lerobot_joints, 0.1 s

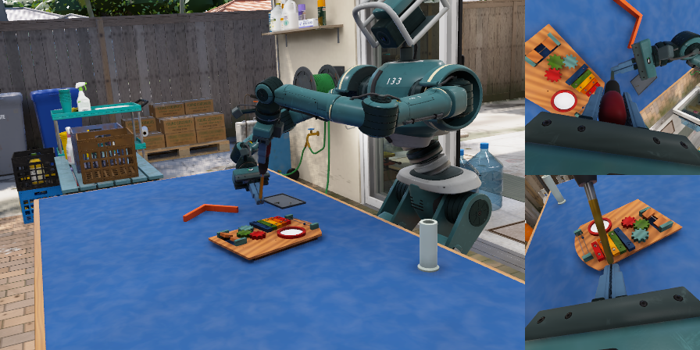R joints 63 48 -81 86 -53 47 -73, 504 -105 69, 7 82 -56, 100 -9 0, 2. L joints 87 18 -75 77 -81 83 19, 513 -22 224, -4 -43 -90, -63 -69 35, 34. Torso joints 338. Base. Camera 1083 1354 520, -37 -90 -23, -92 39 -7
{"right_j1.pos": 63.0, "right_j2.pos": 47.8, "right_j3.pos": -80.7, "right_j4.pos": 86.4, "right_j5.pos": -53.2, "right_j6.pos": 47.2, "right_j7.pos": -73.2, "right_grip.pos": 2, "left_j1.pos": 87.3, "left_j2.pos": 17.9, "left_j3.pos": -74.8, "left_j4.pos": 77.3, "left_j5.pos": -80.6, "left_j6.pos": 82.7, "left_j7.pos": 19.3, "left_grip.pos": 31, "t1.pos": 337.8, "forward.pos": 0.0, "left.pos": 0.0, "turn_left.pos": 0.0}

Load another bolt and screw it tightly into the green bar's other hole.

{"right_j1.pos": 63.1, "right_j2.pos": 47.8, "right_j3.pos": -80.7, "right_j4.pos": 86.5, "right_j5.pos": -53.2, "right_j6.pos": 47.1, "right_j7.pos": -73.1, "right_grip.pos": 0, "left_j1.pos": 87.1, "left_j2.pos": 18.4, "left_j3.pos": -74.7, "left_j4.pos": 77.9, "left_j5.pos": -80.6, "left_j6.pos": 82.6, "left_j7.pos": 19.4, "left_grip.pos": 0, "t1.pos": 337.9, "forward.pos": 0.0, "left.pos": 0.0, "turn_left.pos": 0.0}
